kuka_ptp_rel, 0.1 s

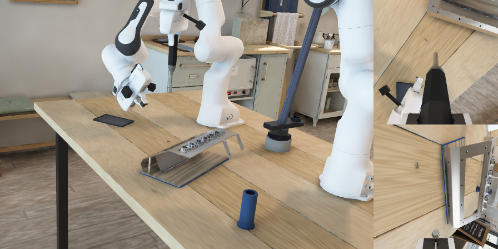R joints -81 27 67 145 28 54 -47, 444 -316 136, -20 78 -59, -13 58 81, 2. L joints 36 17 24 89 -7 76 11, 411 -180 395, 0 0 -100, 77 64 0, 28. Camera 1229 1119 595, -54 -78 -31, -83 55 8

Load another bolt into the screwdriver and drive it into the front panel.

R: PTP_REL {A1 2.03, A2 -0.17, A3 -1.62, A4 -0.49, A5 2.14, A6 2.18, A7 8.12}
R: GRIP(0.0)
L: GRIP(0.0)
